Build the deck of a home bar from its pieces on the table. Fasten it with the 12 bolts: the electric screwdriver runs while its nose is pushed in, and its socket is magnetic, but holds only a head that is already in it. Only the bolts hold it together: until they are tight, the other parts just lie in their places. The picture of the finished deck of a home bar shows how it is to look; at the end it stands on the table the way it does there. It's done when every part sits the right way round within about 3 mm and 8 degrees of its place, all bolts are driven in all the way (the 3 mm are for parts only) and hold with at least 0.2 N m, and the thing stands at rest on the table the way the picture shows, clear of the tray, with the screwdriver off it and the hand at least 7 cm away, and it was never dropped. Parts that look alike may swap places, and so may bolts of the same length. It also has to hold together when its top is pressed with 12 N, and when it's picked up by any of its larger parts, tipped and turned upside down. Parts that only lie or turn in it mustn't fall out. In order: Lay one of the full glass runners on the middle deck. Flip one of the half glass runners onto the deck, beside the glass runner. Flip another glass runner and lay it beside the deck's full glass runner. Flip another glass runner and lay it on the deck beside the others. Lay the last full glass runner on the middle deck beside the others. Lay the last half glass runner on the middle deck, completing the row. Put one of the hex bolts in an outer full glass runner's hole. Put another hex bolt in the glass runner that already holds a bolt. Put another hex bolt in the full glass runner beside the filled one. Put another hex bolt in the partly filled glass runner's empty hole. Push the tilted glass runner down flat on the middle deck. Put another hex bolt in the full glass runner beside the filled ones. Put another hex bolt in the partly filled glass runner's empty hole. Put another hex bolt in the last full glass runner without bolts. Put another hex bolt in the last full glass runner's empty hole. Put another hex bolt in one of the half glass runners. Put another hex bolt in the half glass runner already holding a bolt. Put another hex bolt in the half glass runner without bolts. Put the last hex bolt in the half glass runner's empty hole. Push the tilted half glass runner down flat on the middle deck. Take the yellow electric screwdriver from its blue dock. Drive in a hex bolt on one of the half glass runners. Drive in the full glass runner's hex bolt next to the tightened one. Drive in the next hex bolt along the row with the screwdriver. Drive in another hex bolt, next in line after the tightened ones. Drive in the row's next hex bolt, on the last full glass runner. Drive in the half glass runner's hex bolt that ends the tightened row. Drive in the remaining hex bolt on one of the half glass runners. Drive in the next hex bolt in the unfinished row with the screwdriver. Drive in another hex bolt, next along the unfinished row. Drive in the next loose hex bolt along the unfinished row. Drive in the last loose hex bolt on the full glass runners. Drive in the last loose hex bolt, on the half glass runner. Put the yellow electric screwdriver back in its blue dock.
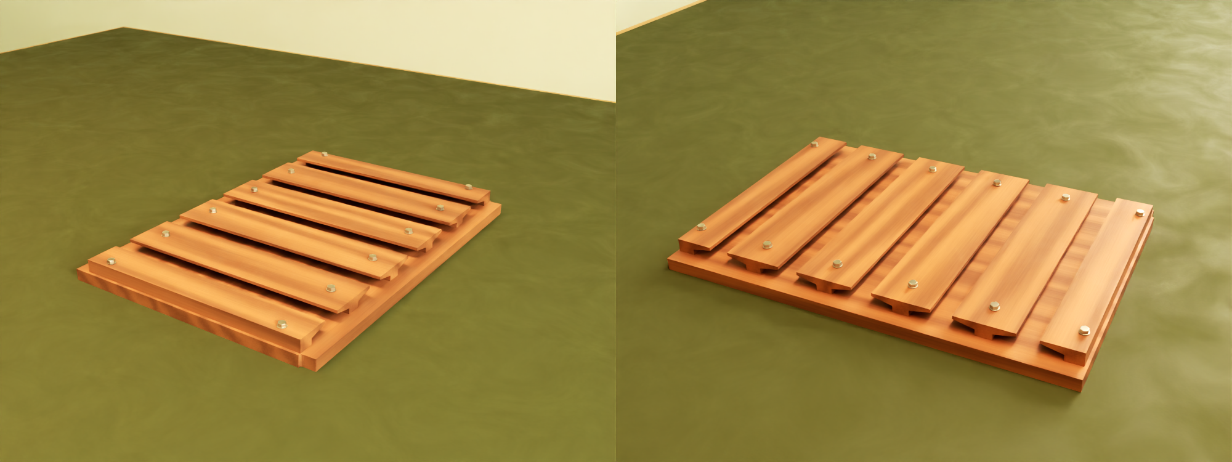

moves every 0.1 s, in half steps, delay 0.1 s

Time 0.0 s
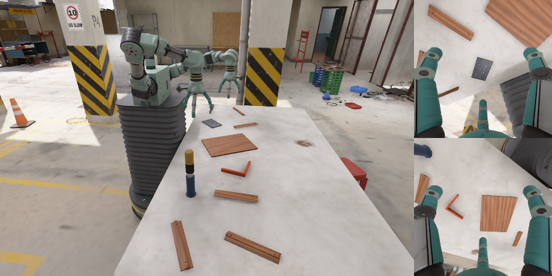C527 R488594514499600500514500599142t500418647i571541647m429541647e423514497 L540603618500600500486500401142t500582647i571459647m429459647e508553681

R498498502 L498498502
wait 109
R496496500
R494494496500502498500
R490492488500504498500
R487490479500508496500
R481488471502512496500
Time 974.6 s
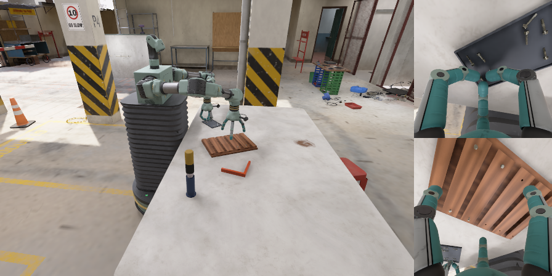C527 R542650562499600500405499469142t500418647i571541647m430541647e487568524 L502668653500600500562500422012t500514633i512493633m488493633e503598722

hold
hold
hold
hold
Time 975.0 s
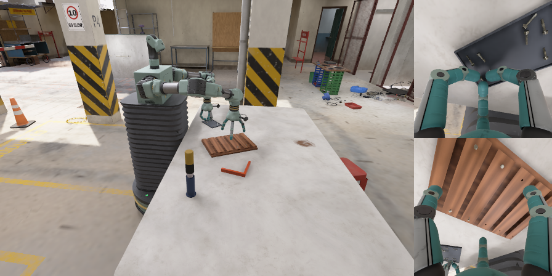C527 R542650562499600500405499469142t500418647i571541647m430541647e487568524 L502668653500600500562500422012t500514633i512493633m488493633e503598722

hold
hold
hold
L508498502504500498500
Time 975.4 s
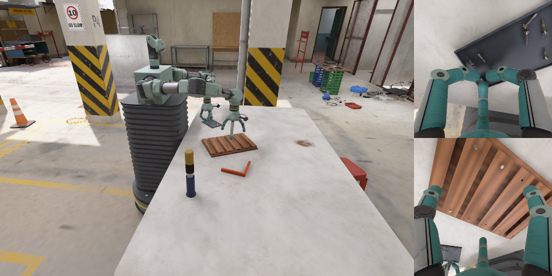C527 R542650562499600500405499469142t500418647i571541647m430541647e487568524 L502668653500600500562500422012t500514633i512493633m488493633e503598722

L524498509508502496500
L540500514512502494500
L549504516516502495500
L544508514514502497500
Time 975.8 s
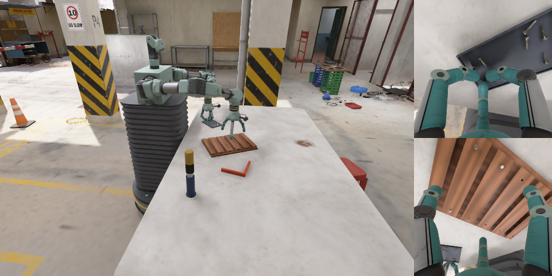C527 R542650562499600500405499469142t500418647i571541647m430541647e487568524 L505669655501600504562502421012t500514633i512493633m488493633e505596721

L528514509
L514514505
L504512502502500498500
L500510502
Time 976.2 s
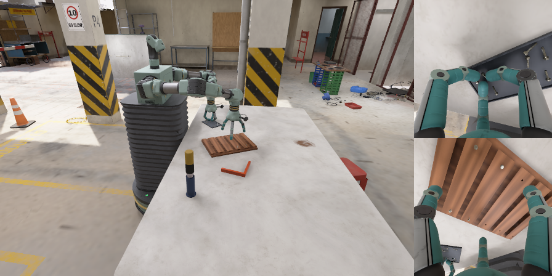C527 R542650562499600500405499469142t500418647i571541647m430541647e487568524 L510670656502600509561506421012t500514633i512493633m488493633e505596719

L498506500t500499500i499501500m501500500
L498504500t500498499i498502499m502501499
L498502500500498500500t500496498i495503497m505503497
Lt500496497i494503496m506503496
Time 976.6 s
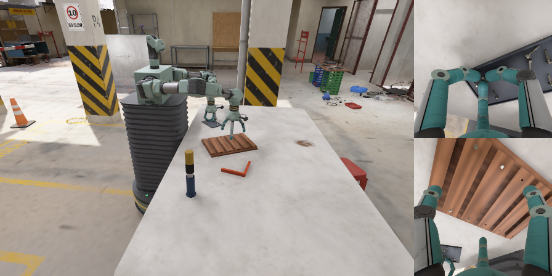C527 R542650562499600500405499469142t500418647i571541647m430541647e487568524 L510672656503600509561506421010t500513632i511493633m488493632e505597719

L498500500500500500500t500497498
Lt500498500i498501499m502501499
L498498500500500500500
Lt500498500i498502499m502501499
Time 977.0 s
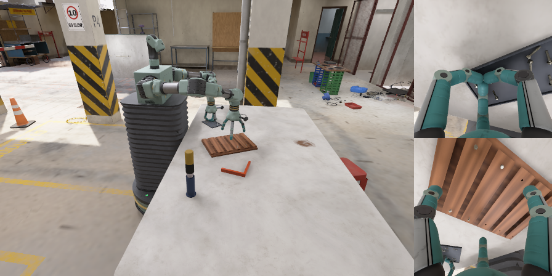C527 R542650562499600500405499469142t500418647i571541647m430541647e487568524 L510672656503600509562506421002t500510631i507495630m492496630e505597719

L498498500500500500500i497502499m503502499
L498494500500502500500
L498490502t500498499
L498484502
L496478502
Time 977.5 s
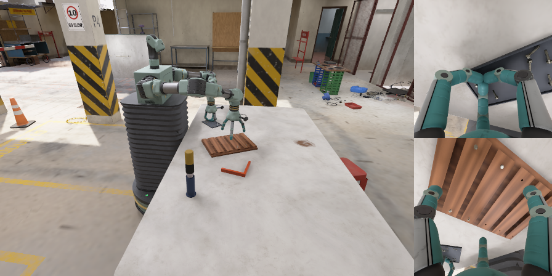C527 R542650562499600500405499469142t500418647i571541647m430541647e487568524 L510672656503600509561506421002t500509631i507496631m492496631e505597719

L496478500m504502497
hold
L498490500
hold
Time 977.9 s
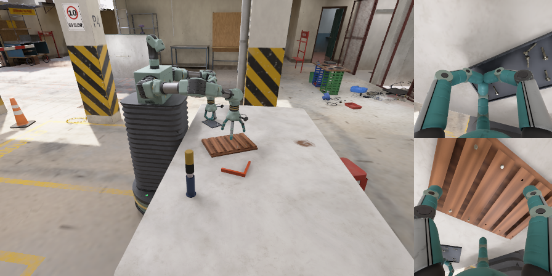C527 R542650562499600500405499469142t500418647i571541647m430541647e487568524 L510669656503600509561506421002t500509631i507496631m492496631e506595719

hold
hold
hold
hold
hold
hold
hold
hold
hold
hold
hold
hold
hold
Li498501499
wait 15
Lm505502496
hold
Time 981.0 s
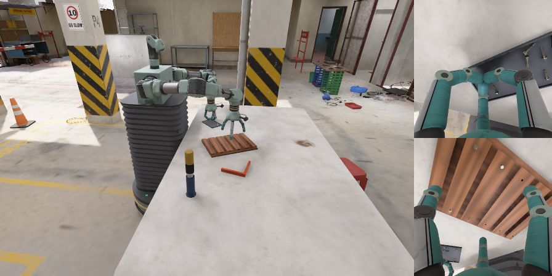C527 R542650562499600500405499469142t500418647i571541647m430541647e487568524 L510669656503600509561506421002t500509631i507496631m492496631e506595719

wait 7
L502494494500498500500
L507490484500496500500
L517486465500490500500i498500500
L528486445500482500500
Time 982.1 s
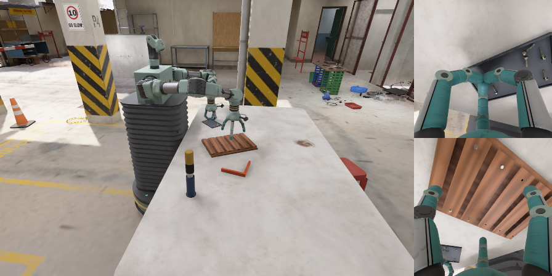C527 R542650562499600500405499469142t500418647i571541647m430541647e487568524 L510669656503600509562506421002t500509631i507496631m493496631e506595719

L541488422500472500500
L552490404500464498500i498501499
L556492388500456498500
L561492380500452498500
